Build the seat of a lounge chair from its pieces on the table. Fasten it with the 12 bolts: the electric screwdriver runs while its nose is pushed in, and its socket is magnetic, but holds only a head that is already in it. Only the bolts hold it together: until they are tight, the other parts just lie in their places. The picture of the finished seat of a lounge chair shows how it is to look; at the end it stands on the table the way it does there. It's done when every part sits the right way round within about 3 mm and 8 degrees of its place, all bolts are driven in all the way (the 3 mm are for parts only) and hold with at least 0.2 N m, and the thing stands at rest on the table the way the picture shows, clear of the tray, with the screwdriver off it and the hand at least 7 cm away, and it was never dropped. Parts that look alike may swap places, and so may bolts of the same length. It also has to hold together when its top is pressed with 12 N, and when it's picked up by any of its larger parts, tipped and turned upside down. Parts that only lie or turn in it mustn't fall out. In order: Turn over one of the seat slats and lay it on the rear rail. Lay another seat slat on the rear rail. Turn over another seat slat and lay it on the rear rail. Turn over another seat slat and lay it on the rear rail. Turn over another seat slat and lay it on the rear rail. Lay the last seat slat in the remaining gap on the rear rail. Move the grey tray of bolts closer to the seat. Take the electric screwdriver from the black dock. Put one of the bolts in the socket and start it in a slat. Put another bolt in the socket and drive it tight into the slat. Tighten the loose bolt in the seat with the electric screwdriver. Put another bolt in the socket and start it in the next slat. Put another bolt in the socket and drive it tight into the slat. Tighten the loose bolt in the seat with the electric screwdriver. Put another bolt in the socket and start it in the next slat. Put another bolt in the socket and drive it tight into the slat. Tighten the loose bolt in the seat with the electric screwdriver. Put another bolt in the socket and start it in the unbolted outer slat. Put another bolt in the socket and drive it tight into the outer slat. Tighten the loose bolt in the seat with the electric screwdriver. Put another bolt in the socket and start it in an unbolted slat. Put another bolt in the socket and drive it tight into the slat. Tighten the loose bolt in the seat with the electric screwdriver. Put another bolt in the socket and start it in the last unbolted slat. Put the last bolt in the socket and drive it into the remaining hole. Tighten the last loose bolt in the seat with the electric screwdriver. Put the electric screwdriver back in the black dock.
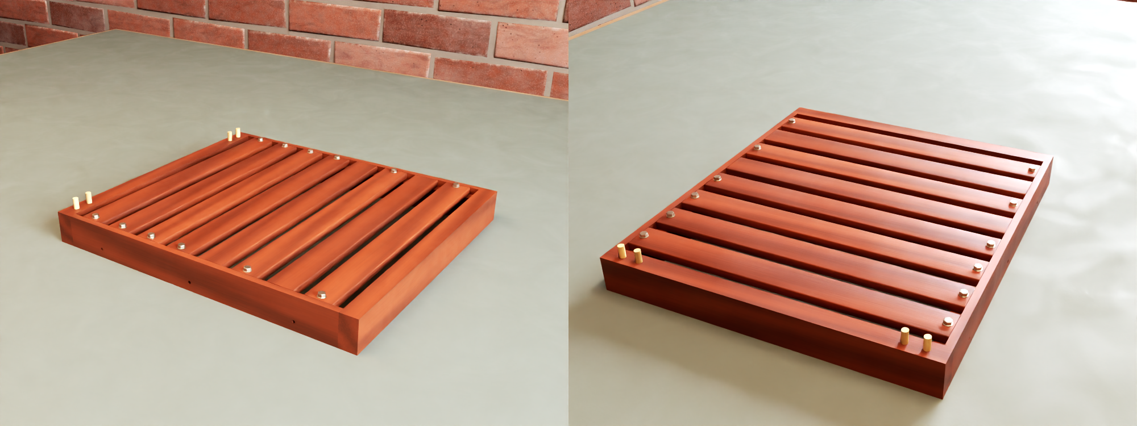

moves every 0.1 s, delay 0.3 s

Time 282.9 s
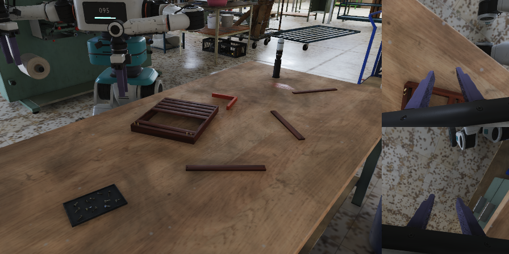C528 R309589561501600500588500453051e272545623 L434616539500600497491503600052e506540548

L546502488498462501500
L548503492499463501500
L548504494499463501500
L548504496498463501500e525500537
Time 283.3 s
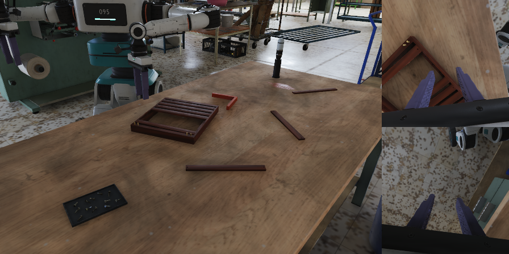C528 R309589561501600500588500453051e272546622 L454617534500600496436503577052e523540560

L549504500498463501500
L549504503498463502500
L548505505498463502500
L547504508498462502500
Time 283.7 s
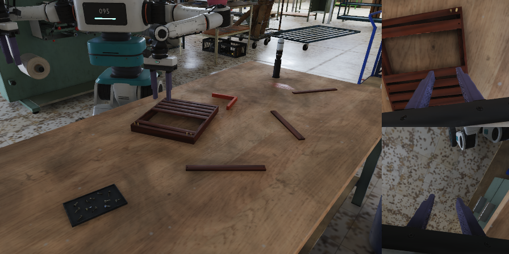C528 R309589561500600500588500453051e272545622 L476619532500600494405502530052e535542576

L546504511498461502500
L547504513498460503500
L547504513498459504500
L547504511498458504500
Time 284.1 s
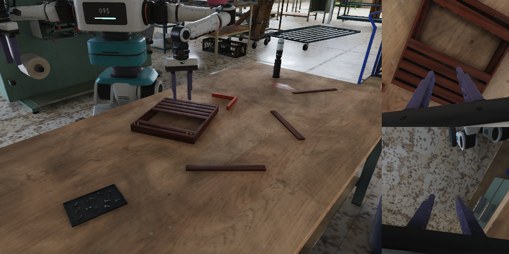C528 R309589561500600500588500453051e272545623 L497621535501600491404498472052e543543595

L547505509498458504500
L548505505498459504500e500502526
L548504502498459504500
L548503501498460504500
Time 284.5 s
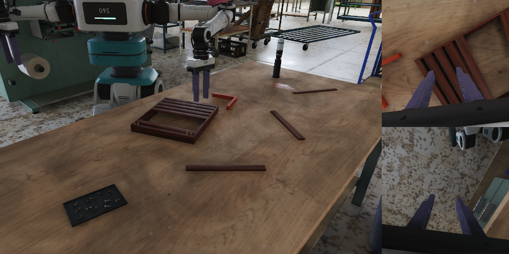C528 R309589561500600500588500453051e272545623 L517622540501599489439492421052e546542614

L548503501497460504500e499502512
Re500496501 L549504501497460505500
L549504501497460505500e499503504
Re500497501 L550504500498460505500
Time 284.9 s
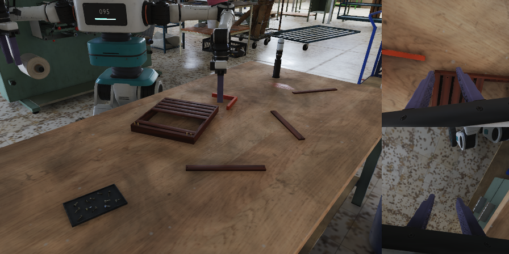C528 R309589561500600500588500453051e272545622 L536624541501599487490487401052e545543623

L549504500498460506500e500505497
L549503500497460506500
L549504501497460506500
L549504501497460506500
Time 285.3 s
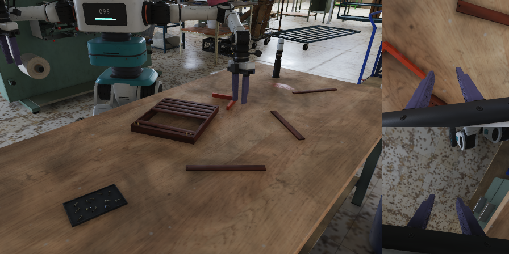C528 R309589561500600500588500453051e272545622 L560626542502599484556486419052e545543625

L548504501497461506500
L546504501497463506500
L542503500498467505500
L534503500499473504500
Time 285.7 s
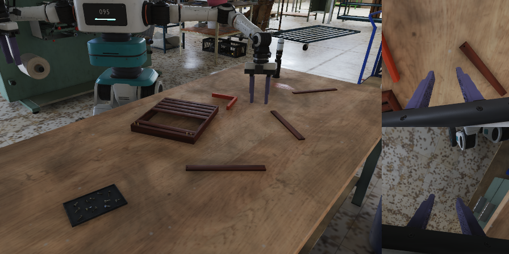C528 R309589561500600500588500453051e272545622 L582628543502598481594491467052e546544621

L523502500499480503500
L514501500499488501500
L507500500499495500500
hold
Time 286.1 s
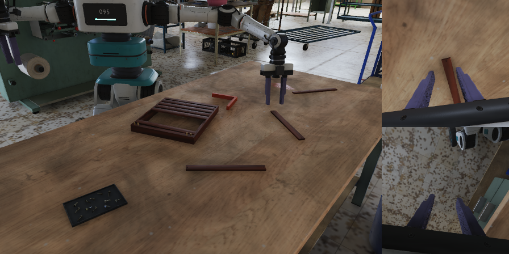C528 R309589561500600500588500453051e272545622 L598629543503598480599500513052e545544610

L501501501
hold
hold
hold
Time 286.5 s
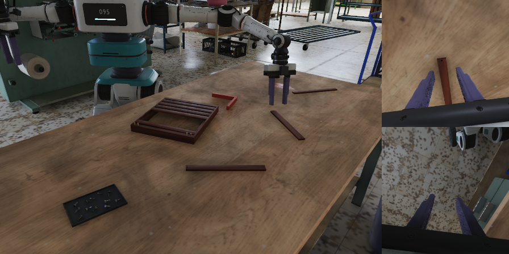C528 R309589561500600500588500453051e272545622 L600629543504598479598501520052e545545607

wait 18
L499503498
L499507497
L498512495501501500500
L497516494
L497516494500501500500
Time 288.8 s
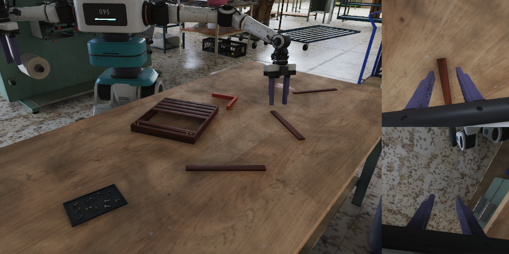C528 R309589561500600500588500453051e272545622 L600630543504598479598501520052e545545607

L499514496
L500511498
L500508499
L500506501500500499500
